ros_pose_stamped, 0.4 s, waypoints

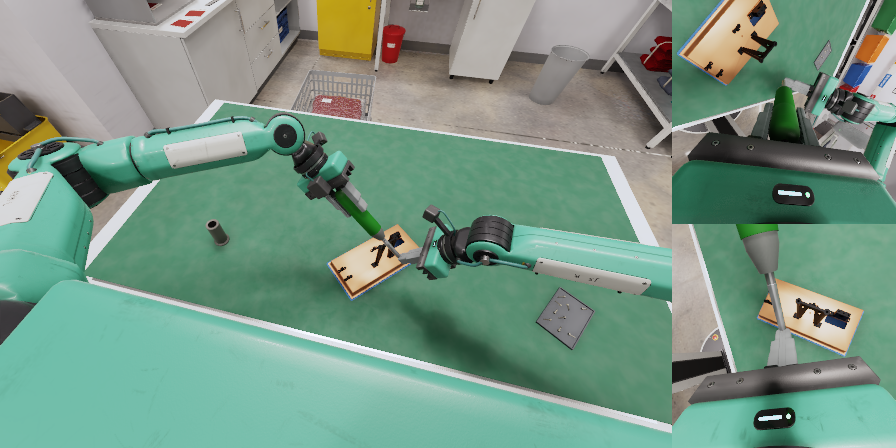R 471 -71 176, 12 58 -81, 98 -21 0, 0. L 497 66 300, -12 -69 -71, 0 -72 70, 33. Base. Camera 126 17 772, 56 13 -82, 23 -97 0
right_pose: {position: {x: 0.4711, y: -0.0706, z: 0.1757}, orientation: {x: -0.739, y: -0.597, z: -0.241, w: 0.198}}
right_gripper: {position: 0.0000}
left_pose: {position: {x: 0.4969, y: 0.0658, z: 0.2995}, orientation: {x: 0.925, y: -0.022, z: -0.058, w: 0.375}}
left_gripper: {position: 0.0328}
base: {forward: 0.0000, left: 0.0000, turn_left: 0.000}

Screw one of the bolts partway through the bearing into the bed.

right_pose: {position: {x: 0.4713, y: -0.0727, z: 0.1728}, orientation: {x: -0.737, y: -0.597, z: -0.246, w: 0.199}}
left_pose: {position: {x: 0.4948, y: 0.0636, z: 0.2978}, orientation: {x: 0.924, y: -0.025, z: -0.063, w: 0.377}}
left_gripper: {position: 0.0235}
